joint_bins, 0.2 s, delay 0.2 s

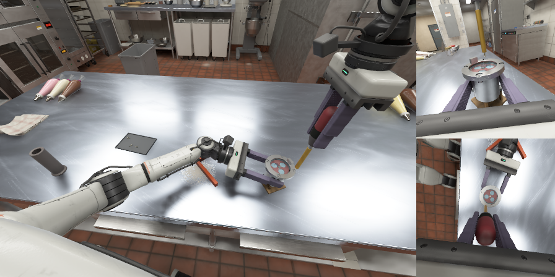R joints 110 30 -93 87 -73 98 -42, 485 -139 247, -1 0 -100, 98 17 -1, 36. L joints 39 18 -54 71 -58 52 -87, 491 -106 59, 0 -98 -17, -100 0 0, 66. Torso joints 299. Base. Head 18 45. Camera 147 25 511, 67 22 -71, 31 -95 0

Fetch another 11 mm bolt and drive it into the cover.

128 128 128 128 128 128 128 51 128 128 128 128 128 128 128 111 128 128 128 128 128 128
